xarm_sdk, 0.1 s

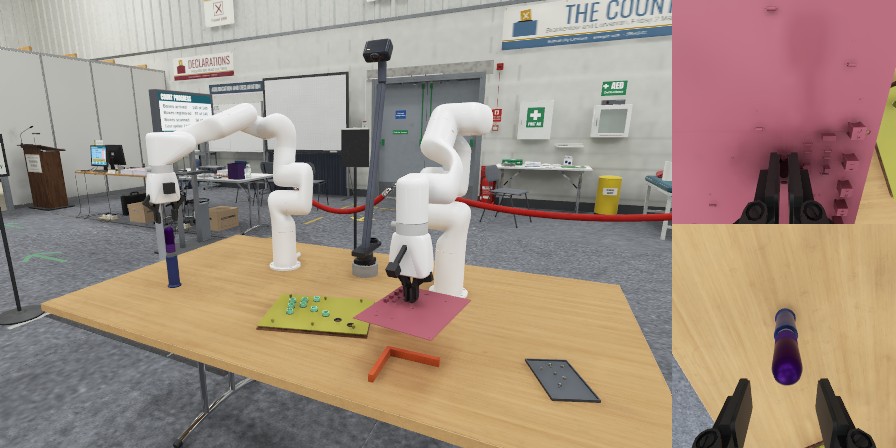R 410 -580 261, 0 0 -100, -96 27 0, 52. L 457 313 155, 1 2 -100, -17 -98 -3, 6. Camera 1371 569 547, -87 -44 -23, -45 89 -1
right.set_servo_cartesian([410.1, -579.7, 261.5, -180.0, -0.3, -105.6])
right.set_gripper_position(493)
left.set_servo_cartesian([457.3, 313.5, 154.5, -178.5, -0.3, -9.9])
left.set_gripper_position(60)

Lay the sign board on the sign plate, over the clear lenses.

right.set_servo_cartesian([409.3, -580.1, 260.4, -180.1, -0.4, -105.5])
left.set_servo_cartesian([456.2, 268.1, 155.1, -178.7, 0.1, -19.9])
left.set_gripper_position(0)
